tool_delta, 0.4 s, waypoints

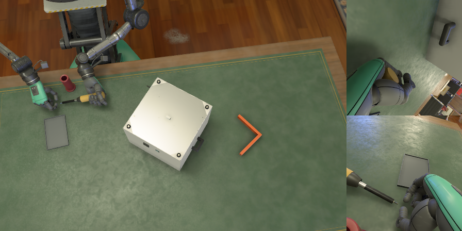R -531 1276 556, 41 91 3, 7 0 -100, 2, tips 18 34 106, 18 60 108, 6 43 74, -10 40 66, -21 39 60. L -321 1213 509, 15 -17 -97, -36 -93 11, 0, tips 36 -63 103, 20 -36 70, 5 -34 70, -10 -33 62, -22 -32 59. Base. Camera 1296, 0 93 36, 100 0 0

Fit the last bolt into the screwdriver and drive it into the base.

R520505486500500497501t500500500i501500500m500501500r500500500l500500500 L514535504495495505500t499498499i502492487m500490491r499491494l501493489
